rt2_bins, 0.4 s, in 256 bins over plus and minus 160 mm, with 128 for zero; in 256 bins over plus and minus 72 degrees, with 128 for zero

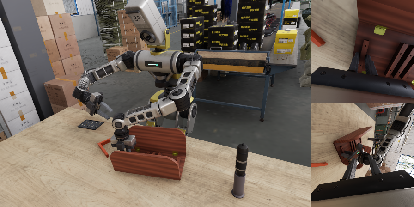R 444 -78 976, -2 90 -43, -27 41 87, 36. L 501 49 786, 0 0 -100, -27 96 0, 19. Base. Camera 1087 664 1462, -74 -52 -43, -53 84 -10

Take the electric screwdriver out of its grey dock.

0 99 67 109 104 129 127 184 128 128 130 128 128 128 210 128 128 128
